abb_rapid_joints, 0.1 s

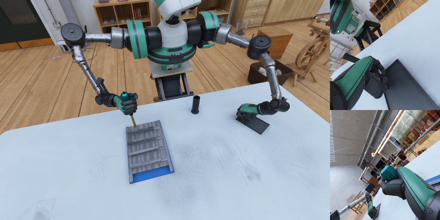R joints 6 107 -38 120 60 57 103, 425 -245 248, 8 99 8, 98 -10 17, 0, tips 36 65 102, 20 36 71, 5 35 71, -9 29 68, -21 28 67. L joints 93 44 -109 61 -54 98 32, 477 295 9, -3 -12 -99, 93 36 -7, 0, tips 17 -37 106, 19 -57 108, 6 -43 74, -10 -40 66, -21 -39 60. Torso joints 206. Base. Camera 958 -240 694, -69 13 -71, 23 97 -5
T_ROB_R: MoveAbsJ [6.2,107.4,-37.6,120.1,59.8,57.5,103.2], vmax, fine, tool0;
T_ROB_R: g_MoveTo 0.0;
T_ROB_R: Set_thumb [36.4,64.8,102.0];
T_ROB_R: Set_index [19.9,36.1,70.6];
T_ROB_R: Set_middle [5.2,34.5,70.7];
T_ROB_R: Set_ring [-8.9,29.4,67.9];
T_ROB_R: Set_little [-20.6,28.1,66.8];
T_ROB_L: MoveAbsJ [92.9,43.5,-109.2,61.1,-54.3,97.5,32.1], vmax, fine, tool0;
T_ROB_L: g_MoveTo 0.0;
T_ROB_L: Set_thumb [17.2,-36.9,106.2];
T_ROB_L: Set_index [18.7,-57.1,107.6];
T_ROB_L: Set_middle [6.4,-43.3,74.1];
T_ROB_L: Set_ring [-9.9,-40.1,66.1];
T_ROB_L: Set_little [-21.0,-39.1,59.7];
Set_torso [206.4];
Set_base [0.0,0.0,0.0];

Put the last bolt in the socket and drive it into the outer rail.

T_ROB_R: MoveAbsJ [6.3,107.8,-37.7,120.3,59.9,57.3,103.1], vmax, fine, tool0;
T_ROB_R: Set_thumb [33.8,73.9,96.4];
T_ROB_R: Set_index [21.7,43.2,52.7];
T_ROB_R: Set_middle [4.8,44.6,54.7];
T_ROB_R: Set_ring [-10.6,42.4,49.8];
T_ROB_R: Set_little [-22.5,39.0,47.7];
T_ROB_L: MoveAbsJ [92.2,43.1,-109.2,60.4,-54.3,97.1,31.7], vmax, fine, tool0;
T_ROB_L: Set_thumb [17.1,-37.0,106.2];
T_ROB_L: Set_index [18.7,-56.5,107.7];
T_ROB_L: Set_middle [6.4,-43.3,73.8];
T_ROB_L: Set_little [-20.8,-39.1,59.8];
